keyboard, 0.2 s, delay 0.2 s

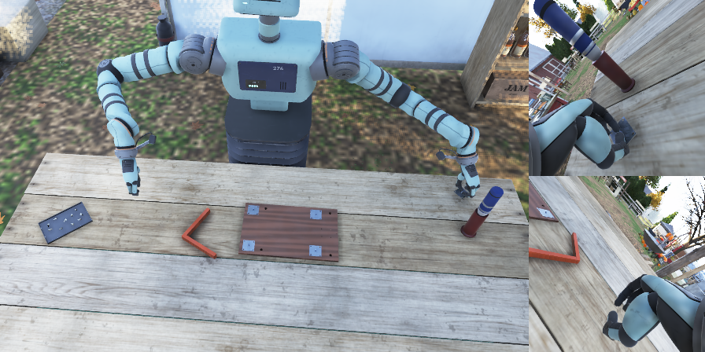R -400 1025 788, 0 100 0, 8 0 -100, 4, tips 15 27 90, 15 52 92, 6 37 62. L 672 1115 843, 1 100 0, -43 0 90, 0, tips 15 -31 90, 16 -47 91, 6 -36 59. Base. Camera 1905, 0 77 64, 100 0 0

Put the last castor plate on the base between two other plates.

L> a39 r4 s22
